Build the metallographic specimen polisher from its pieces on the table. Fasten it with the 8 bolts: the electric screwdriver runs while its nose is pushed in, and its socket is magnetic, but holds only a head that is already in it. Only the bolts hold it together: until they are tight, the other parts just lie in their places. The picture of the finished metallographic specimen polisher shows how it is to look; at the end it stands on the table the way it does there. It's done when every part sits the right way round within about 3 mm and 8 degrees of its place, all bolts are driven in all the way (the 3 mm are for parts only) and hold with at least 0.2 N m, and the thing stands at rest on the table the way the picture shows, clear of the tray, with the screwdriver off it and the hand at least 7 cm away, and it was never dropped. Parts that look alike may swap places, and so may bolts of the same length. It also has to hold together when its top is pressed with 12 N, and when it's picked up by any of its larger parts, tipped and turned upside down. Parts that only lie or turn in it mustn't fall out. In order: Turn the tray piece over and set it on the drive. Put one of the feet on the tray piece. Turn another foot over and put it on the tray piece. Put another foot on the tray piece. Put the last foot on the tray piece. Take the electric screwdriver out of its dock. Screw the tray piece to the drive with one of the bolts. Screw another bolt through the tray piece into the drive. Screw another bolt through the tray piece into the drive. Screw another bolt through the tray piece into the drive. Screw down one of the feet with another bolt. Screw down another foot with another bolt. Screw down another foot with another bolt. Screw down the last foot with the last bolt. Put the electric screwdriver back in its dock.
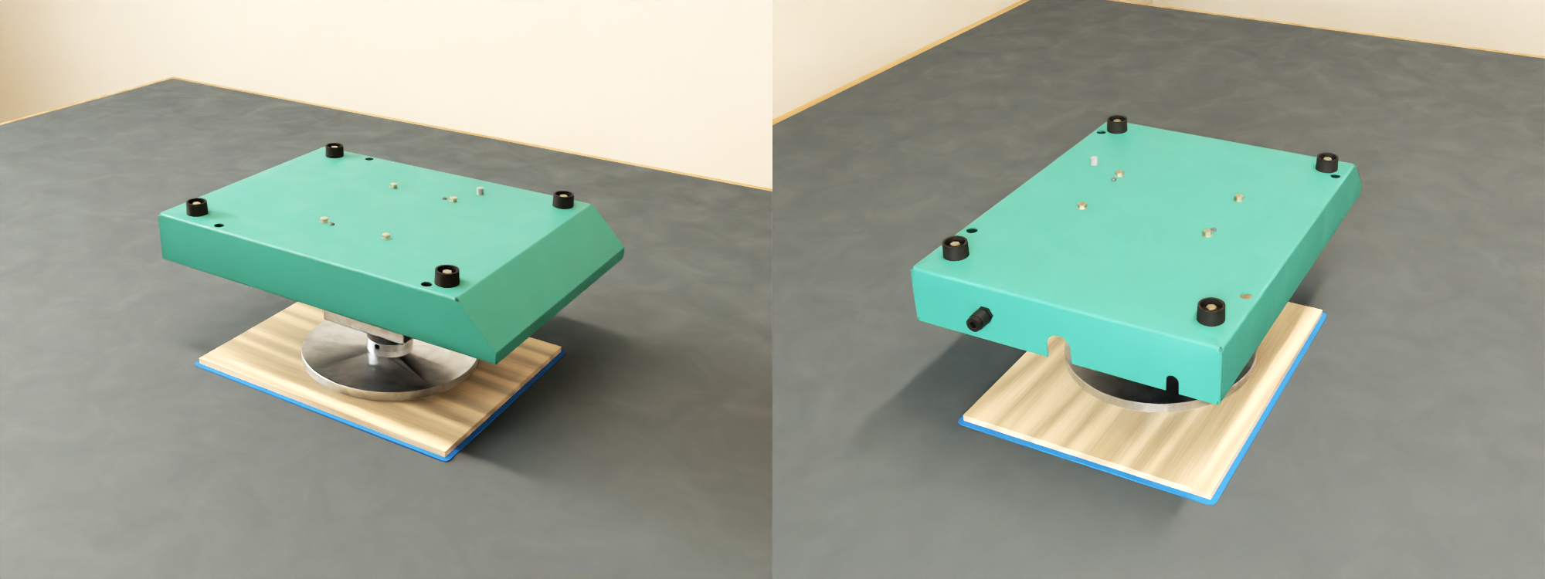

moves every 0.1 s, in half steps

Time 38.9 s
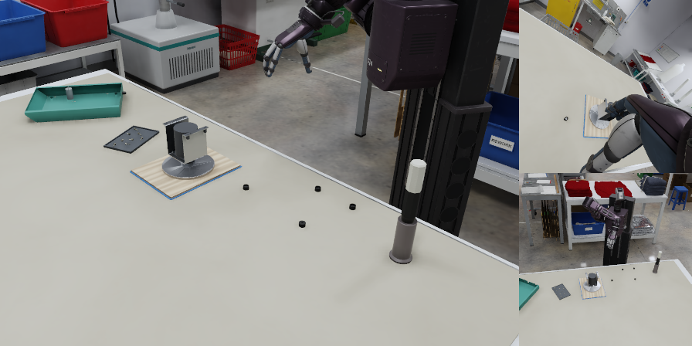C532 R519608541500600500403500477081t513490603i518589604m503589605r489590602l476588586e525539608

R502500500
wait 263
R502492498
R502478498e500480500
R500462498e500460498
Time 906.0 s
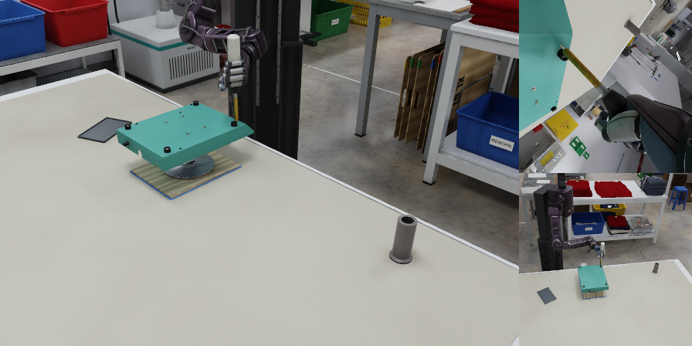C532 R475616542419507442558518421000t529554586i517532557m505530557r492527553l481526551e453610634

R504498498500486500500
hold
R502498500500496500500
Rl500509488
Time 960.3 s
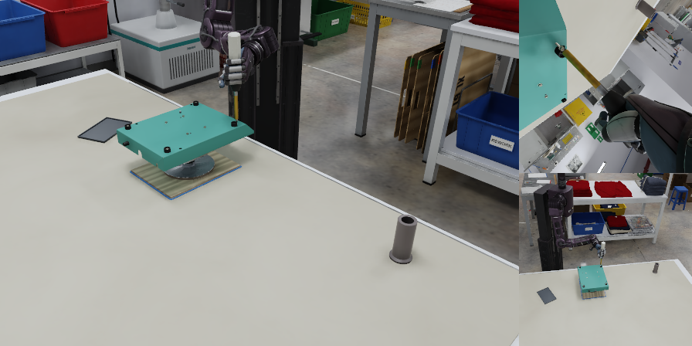C532 R474614543409507460541520411000t529554586i517532556m504530557r492527553l481526551e468613635

hold
R504498502500500498500
hold
hold
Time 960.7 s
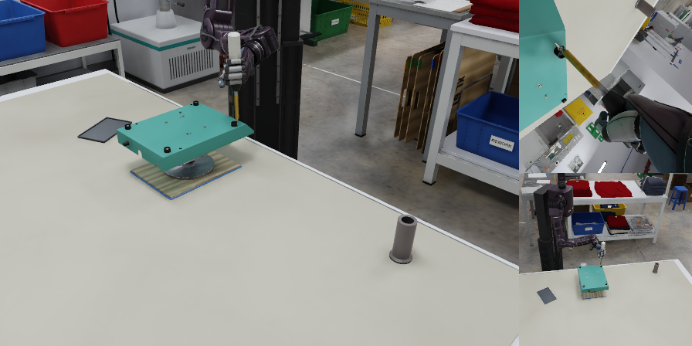C532 R474614543408508460540519411000t529554586i517532556m505530557r492527553l481526551e468614635

hold
Rr499510492
hold
hold
hold
hold
Rm500510494
hold
Rr498510492
Rl500509487
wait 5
Rr499511493
Ri499506491
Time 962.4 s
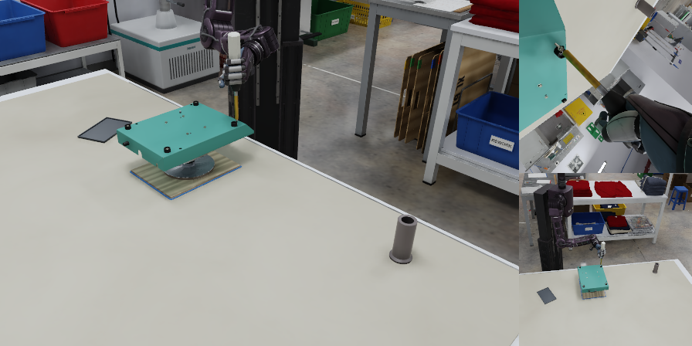C532 R474614543409508460540519411000t529554586i517532556m505530557r492527553l482526551e468614635

hold
hold
Rm499510493
Ri500506491
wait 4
Rl500509488
Rm500510493
Ri501506491
hold
hold
R500498504
R501498506
R501500508
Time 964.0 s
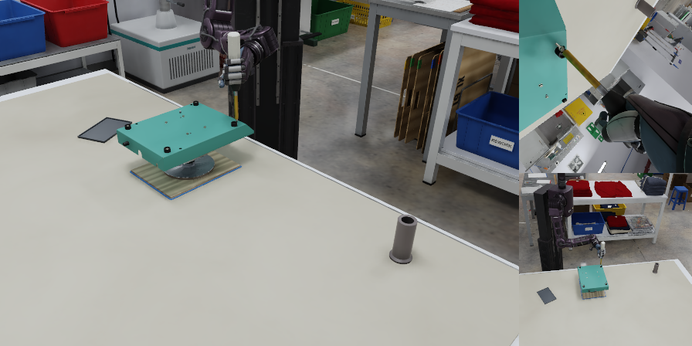C532 R474614544409508460540519411000t529554586i517532556m505530557r492527553l482526551e468614636

R501502506
R500502504l499509488
hold
hold
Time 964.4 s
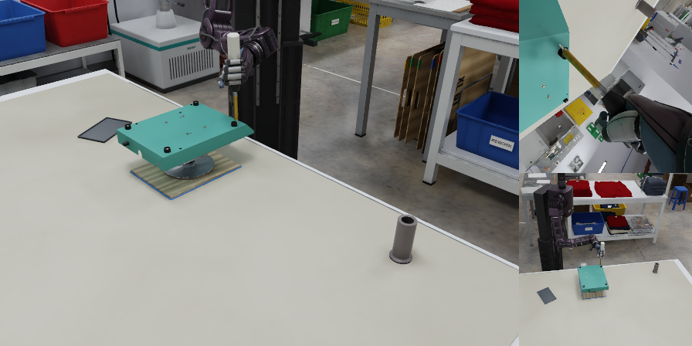C532 R474615544409508460540519411000t529554586i517532556m505530557r492527553l481526551e468614636

hold
hold
Ri500506491
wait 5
Rl500509488
hold
R504500502r498510492
Rm500510494
hold
hold
R500500502
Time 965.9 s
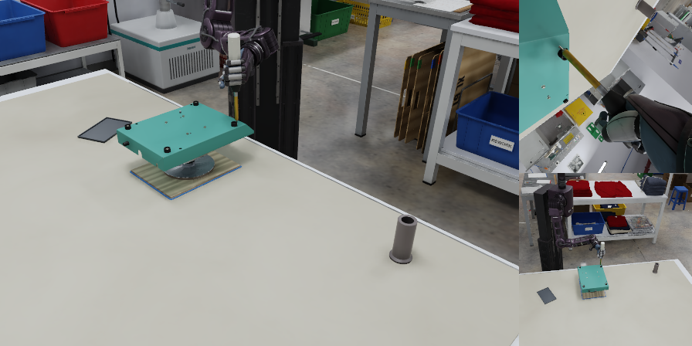C532 R474615544409508460540519411000t529554586i517532556m505530557r492527553l482526551e468614636

R502500500
hold
R504500502
R504500504
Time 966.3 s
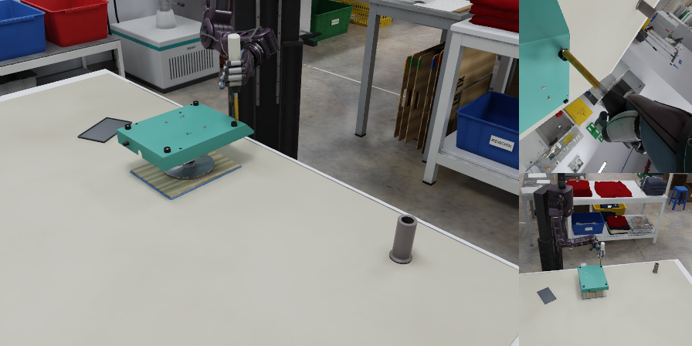C532 R474615544409508460540519411000t529554586i517532556m505530557r492527553l482526551e468614636

hold
R502498504r499511493
R500500504i499506490l500510488
hold
